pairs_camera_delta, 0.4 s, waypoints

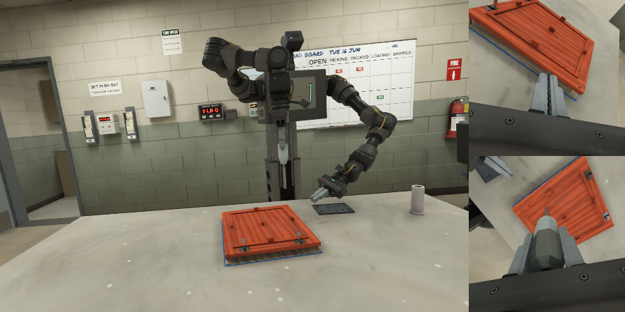R 174 -45 791, 9 98 16, -27 18 -95, 34. L 324 172 888, -84 50 -22, -42 -33 84, 2. Base. Camera 428, -9 -98 -16

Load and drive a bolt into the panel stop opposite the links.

R: position x=+0 y=-1 z=+0 grip=-10 | L: position x=-13 y=-6 z=-23 rotation rx=-18.1 ry=+3.7 rz=+13.9 grip=+1
